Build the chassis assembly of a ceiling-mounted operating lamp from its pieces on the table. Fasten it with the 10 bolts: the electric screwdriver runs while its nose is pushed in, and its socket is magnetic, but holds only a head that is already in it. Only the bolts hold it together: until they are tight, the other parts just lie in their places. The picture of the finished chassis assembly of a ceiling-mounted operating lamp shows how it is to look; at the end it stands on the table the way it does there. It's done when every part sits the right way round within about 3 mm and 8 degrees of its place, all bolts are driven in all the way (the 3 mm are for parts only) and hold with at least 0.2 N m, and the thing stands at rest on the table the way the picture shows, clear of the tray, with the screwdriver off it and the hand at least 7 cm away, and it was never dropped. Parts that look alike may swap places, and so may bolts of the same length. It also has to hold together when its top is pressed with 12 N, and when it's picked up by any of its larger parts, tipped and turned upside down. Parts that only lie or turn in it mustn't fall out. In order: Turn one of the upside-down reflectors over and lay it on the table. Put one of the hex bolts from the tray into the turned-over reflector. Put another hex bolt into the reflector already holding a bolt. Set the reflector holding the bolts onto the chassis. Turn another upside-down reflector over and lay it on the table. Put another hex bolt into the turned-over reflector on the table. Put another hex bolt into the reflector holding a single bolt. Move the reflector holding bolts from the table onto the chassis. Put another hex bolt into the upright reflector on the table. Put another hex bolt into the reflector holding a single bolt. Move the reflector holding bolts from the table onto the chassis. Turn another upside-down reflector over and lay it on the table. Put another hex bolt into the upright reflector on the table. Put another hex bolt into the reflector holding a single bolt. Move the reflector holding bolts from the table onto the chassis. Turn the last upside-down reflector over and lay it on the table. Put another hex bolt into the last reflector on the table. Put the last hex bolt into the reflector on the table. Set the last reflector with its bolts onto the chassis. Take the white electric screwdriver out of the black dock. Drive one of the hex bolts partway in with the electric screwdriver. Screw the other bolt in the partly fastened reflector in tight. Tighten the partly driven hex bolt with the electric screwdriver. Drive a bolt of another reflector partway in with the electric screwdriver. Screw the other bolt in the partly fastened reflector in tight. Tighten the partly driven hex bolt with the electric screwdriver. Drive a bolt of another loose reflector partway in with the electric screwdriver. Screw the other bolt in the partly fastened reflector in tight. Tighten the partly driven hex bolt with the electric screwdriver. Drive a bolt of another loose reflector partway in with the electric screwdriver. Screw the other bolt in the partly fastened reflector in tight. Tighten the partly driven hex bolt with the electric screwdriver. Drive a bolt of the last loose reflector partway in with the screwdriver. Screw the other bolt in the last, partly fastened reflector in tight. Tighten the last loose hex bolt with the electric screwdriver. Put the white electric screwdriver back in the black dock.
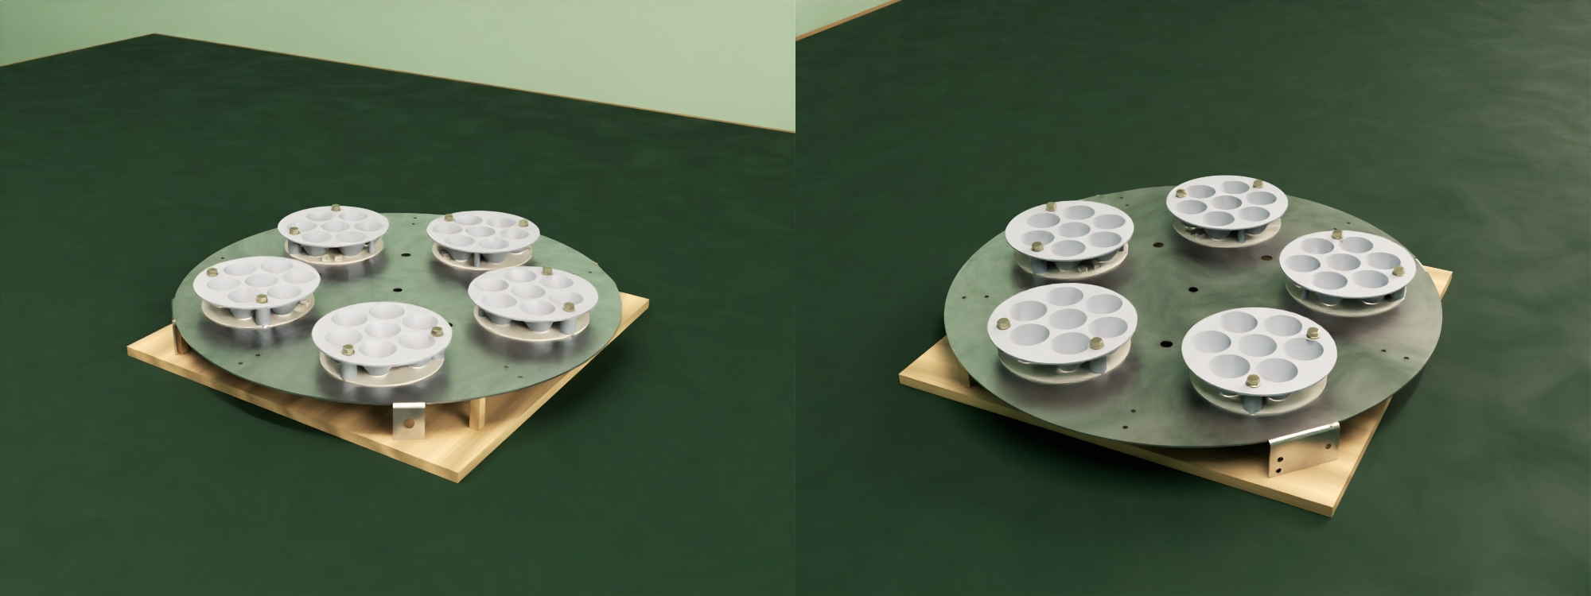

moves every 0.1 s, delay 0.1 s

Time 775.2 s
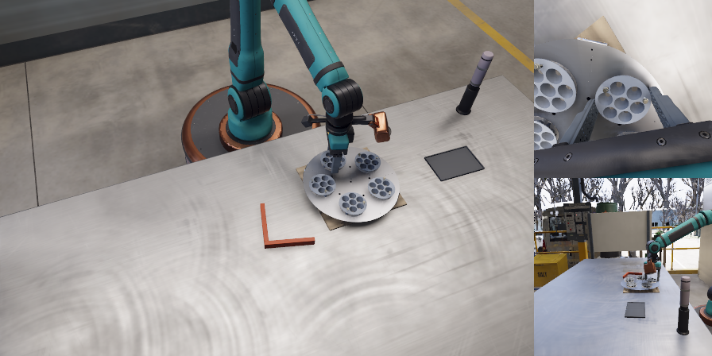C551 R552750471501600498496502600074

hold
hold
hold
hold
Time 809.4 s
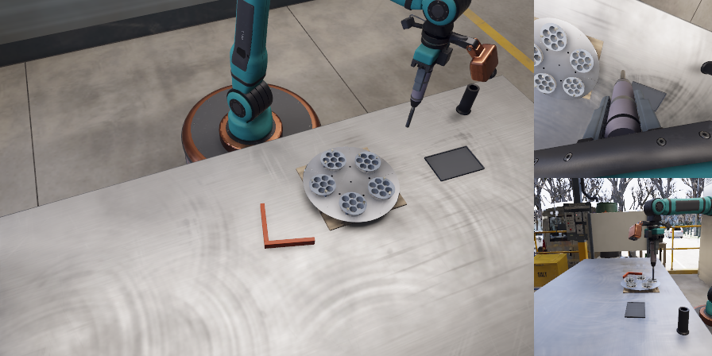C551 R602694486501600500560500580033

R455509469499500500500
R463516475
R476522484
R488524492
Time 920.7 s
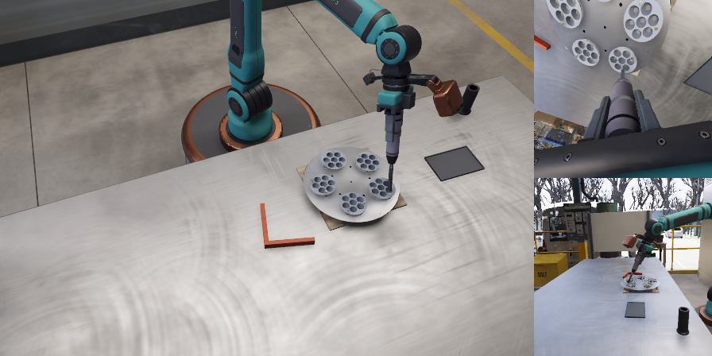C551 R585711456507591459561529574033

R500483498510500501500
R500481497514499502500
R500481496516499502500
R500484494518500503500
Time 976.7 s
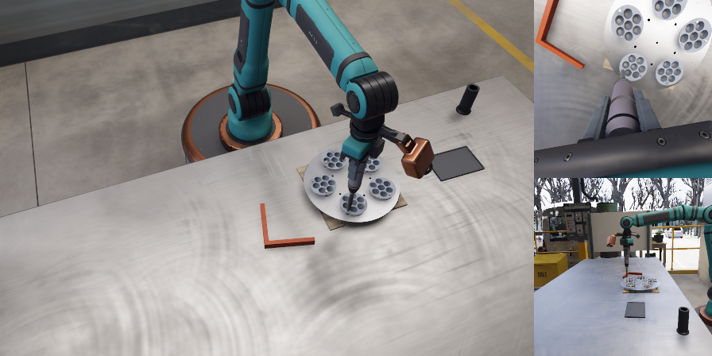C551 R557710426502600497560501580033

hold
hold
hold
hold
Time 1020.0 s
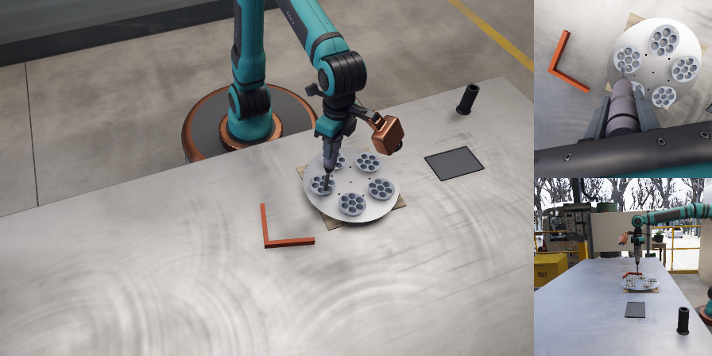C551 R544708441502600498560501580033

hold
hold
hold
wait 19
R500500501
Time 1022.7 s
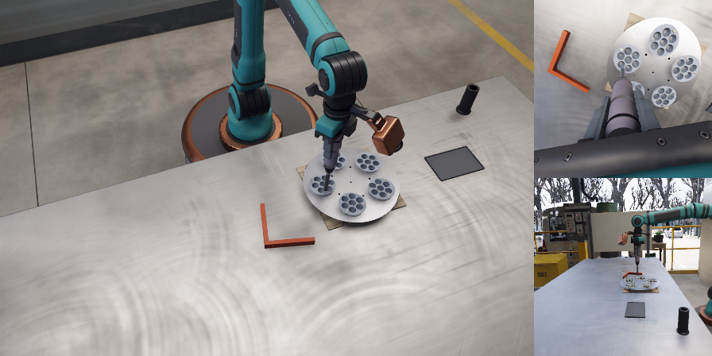C551 R544708441502600498560501580033

hold
R499502501
R500502501
hold
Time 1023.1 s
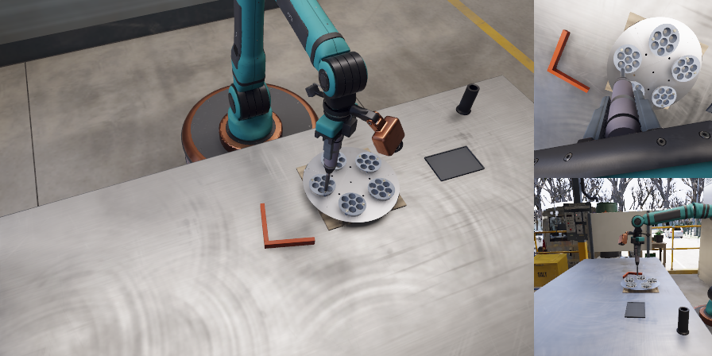C551 R544708441502600498560501580033

R500502501
R499502501
hold
R500503501
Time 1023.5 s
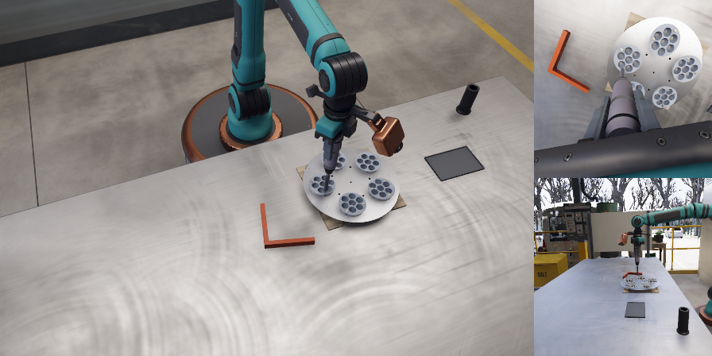C551 R544709441502600498560501580033

hold
hold
R499502501
hold
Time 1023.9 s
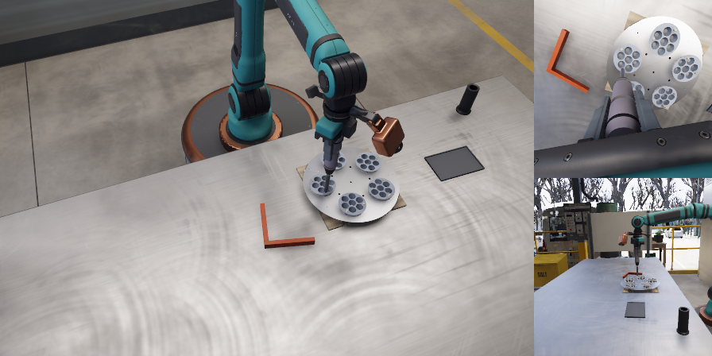C551 R544709441502600498560501580033

hold
R499502501
hold
hold
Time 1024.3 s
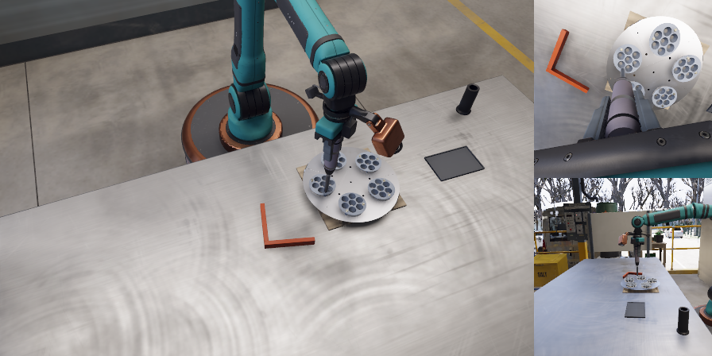C551 R544709441502600498560501580033

hold
hold
hold
hold
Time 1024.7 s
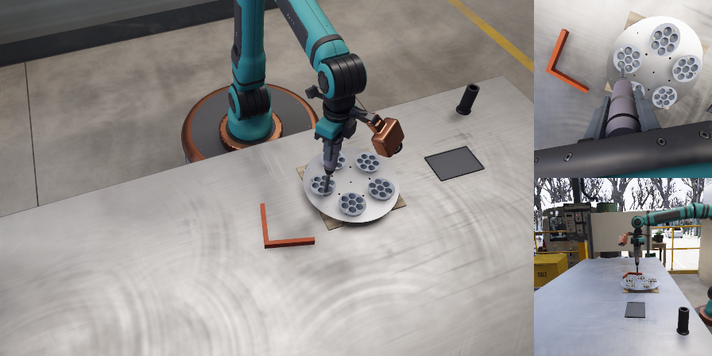C551 R544709441502600498560501580033

hold
hold
hold
hold
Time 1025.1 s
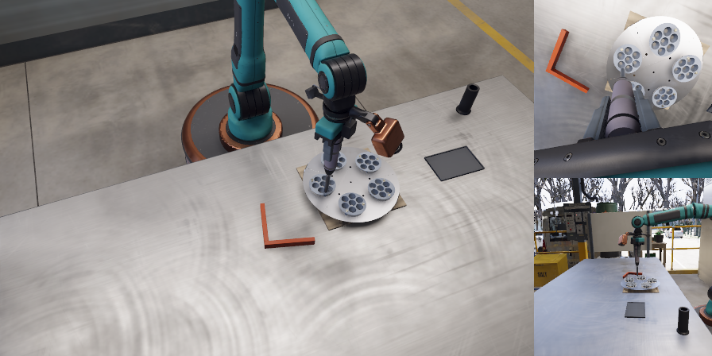C551 R544709441502600498560501580033

hold
hold
hold
hold
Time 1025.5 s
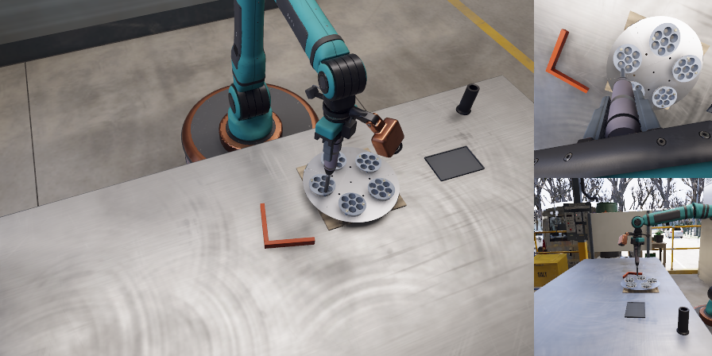C551 R544709441502600498560501580033

hold
hold
hold
hold
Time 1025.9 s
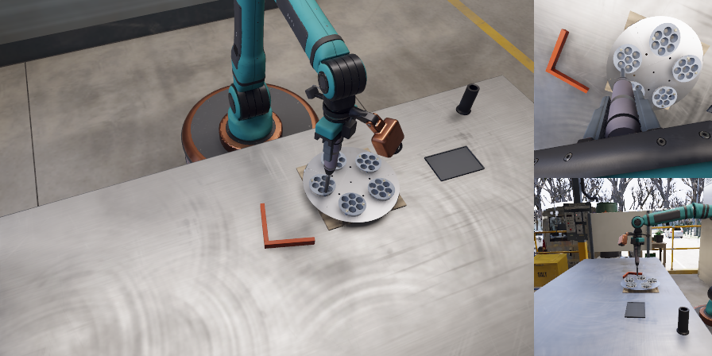C551 R544709441502600498560501580033

hold
hold
hold
hold
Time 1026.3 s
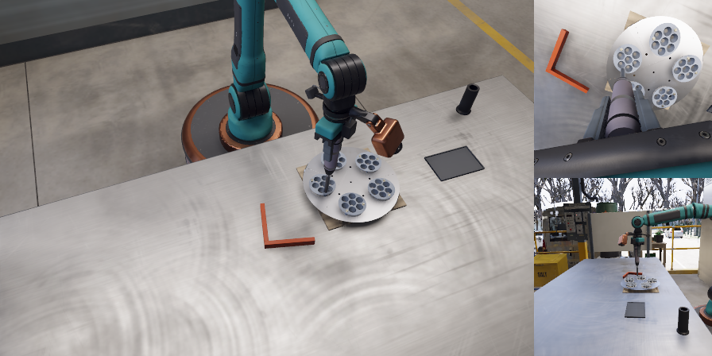C551 R544709441502600498560501580033

hold
hold
hold
hold
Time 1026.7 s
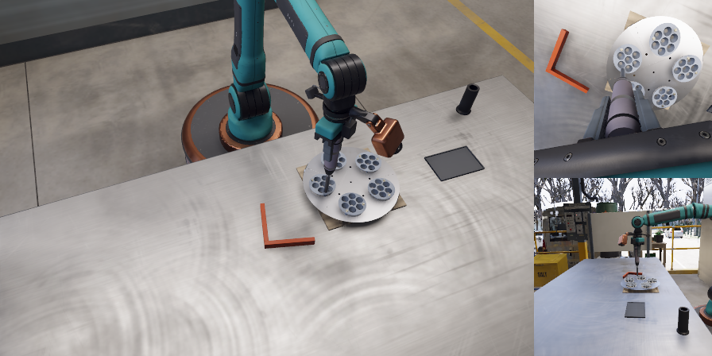C551 R544709441502600498560501580033

hold
hold
hold
hold
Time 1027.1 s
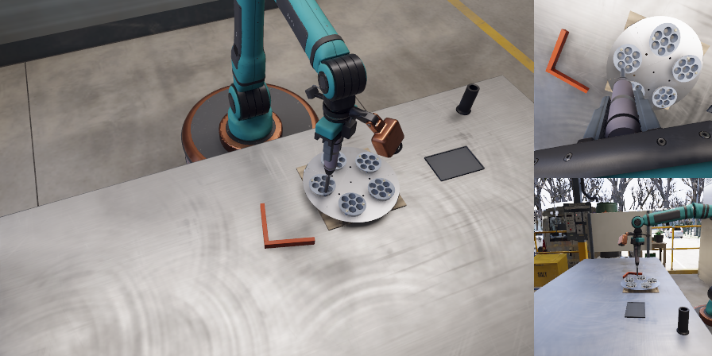C551 R544709441502600498560501580033

hold
R499501502500500500500
R496500504497500498500
R493500507495500495500
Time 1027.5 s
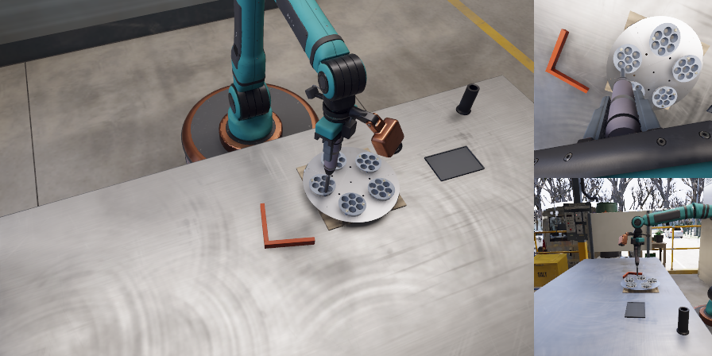C551 R544710441503600497560501580033

R490500510493500493500
R489501511492500492500
R490501512491500493500
R490502512491500493500
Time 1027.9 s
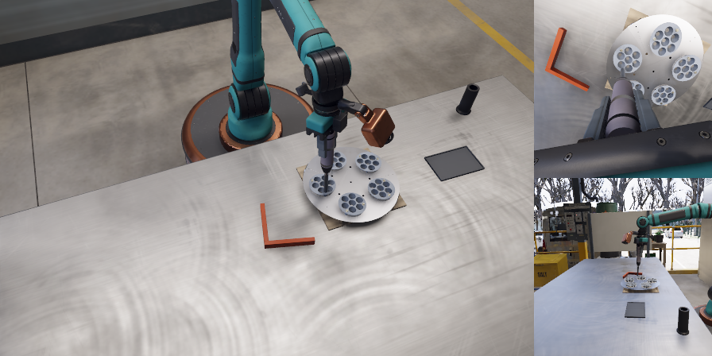C551 R540710444512599488560503580033

R490502511491500493500
R490502511492500492500
R490502511492500493500
R490502511492500493500
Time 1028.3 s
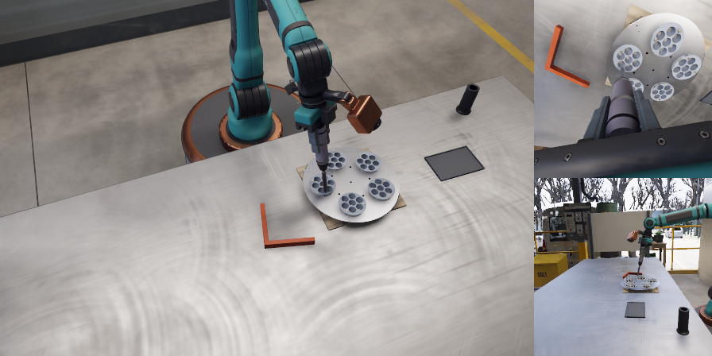C551 R537710448521595478560505580033

R490503511492500493500
R490503511492500493500
R490502511492500494500
R491500510494501495500
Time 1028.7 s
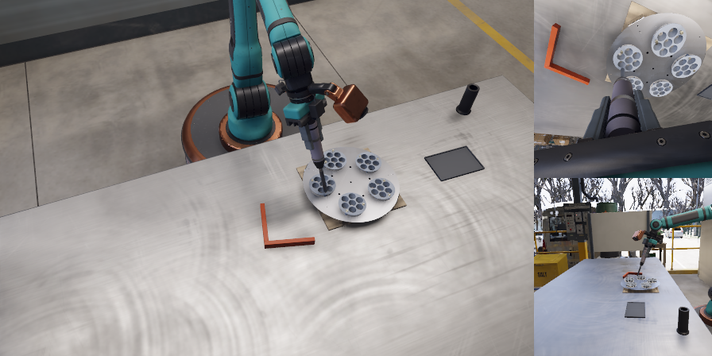C551 R533712452530590469561507579033

R494497508496501497500
R496494505
R498491503500500501500
R499488502502500502500
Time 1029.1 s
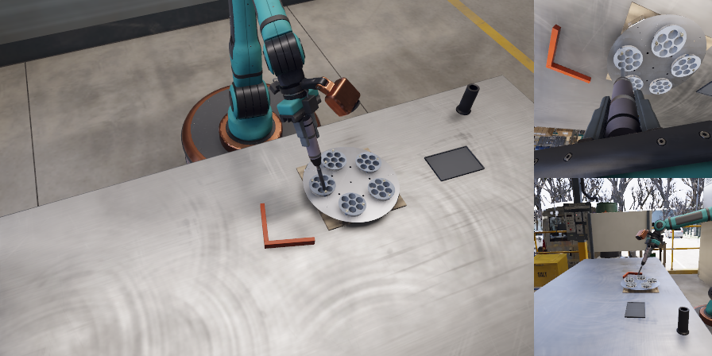C551 R532711454531589466562509578033

R501487501504499504500
R502486499507499506500
R503484497509500509500
R503483496512500511500
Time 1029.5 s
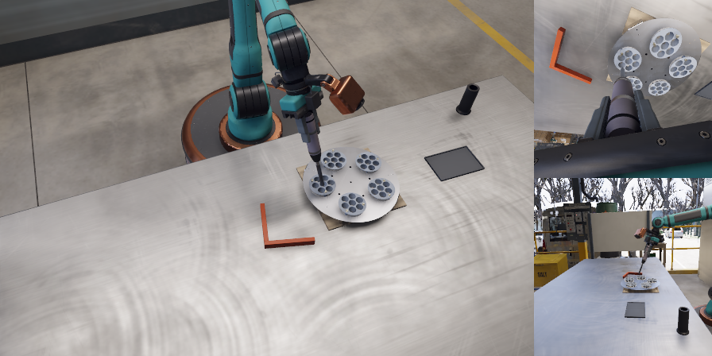C551 R532707453525593473561507579033

R504484496513500512500
R504488496514500512500
R504492496513500511500
R504495497511501510500
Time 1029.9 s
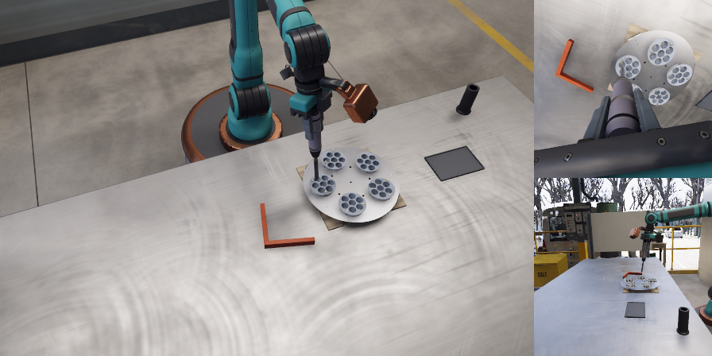C551 R534703451510599489560503580033

R503501497508501507500
R502506499506500505500
R501506500
R500504501
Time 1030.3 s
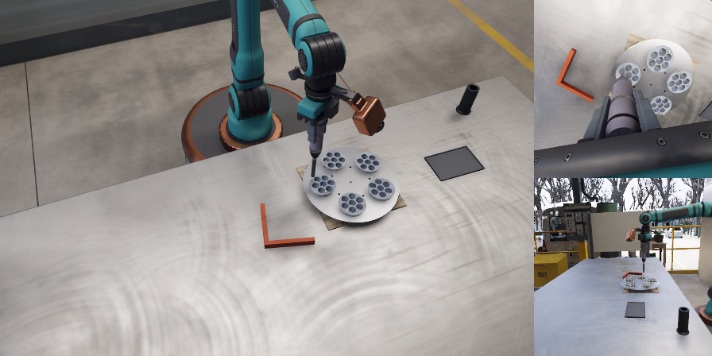C551 R535705450503600497560501580033

R499501501
R499500501
hold
hold
